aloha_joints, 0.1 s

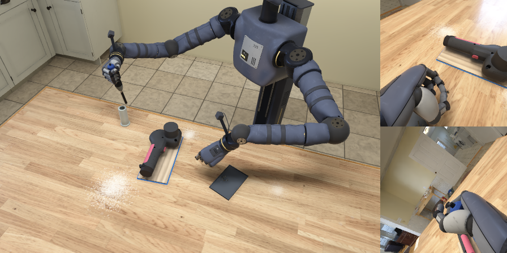R joints 58 27 -26 63 112 -57 32, 700 -126 329, -15 99 3, 98 16 -9, 0, tips 38 64 103, 20 38 71, 6 37 70, -9 35 69, -23 34 68. L joints 63 68 -75 108 77 -45 53, 526 236 89, -14 -49 -86, -98 -1 17, 0, tips 18 -39 106, 20 -52 108, 7 -45 63, -11 -43 56, -22 -41 51. Torso joints 626. Base. Camera 992 856 1016, -38 -60 -70, -85 53 0
[1.103, 1.190, -1.315, 1.888, 1.344, -0.793, 0.923, 0.00, 0.018, -0.039, 0.106, 0.020, -0.052, 0.108, 0.007, -0.045, 0.063, -0.011, -0.043, 0.056, -0.022, -0.041, 0.051, 1.007, 0.467, -0.457, 1.092, 1.961, -0.993, 0.556, 0.00, 0.038, 0.064, 0.103, 0.020, 0.038, 0.071, 0.006, 0.037, 0.070, -0.009, 0.035, 0.069, -0.023, 0.034, 0.068, 0.626, 0.000, 0.000, 0.000]

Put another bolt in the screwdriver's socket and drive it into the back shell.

[1.093, 1.190, -1.290, 1.995, 1.182, -0.840, 1.341, 0.00, 0.020, -0.053, 0.097, 0.022, -0.041, 0.101, 0.007, -0.045, 0.063, -0.011, -0.043, 0.056, -0.021, -0.040, 0.052, 1.064, 0.447, -0.593, 1.147, 1.828, -0.871, 0.955, 0.00, 0.034, 0.074, 0.096, 0.020, 0.042, 0.052, 0.005, 0.044, 0.051, -0.010, 0.042, 0.047, -0.023, 0.040, 0.046, 0.626, 0.000, 0.000, 0.000]
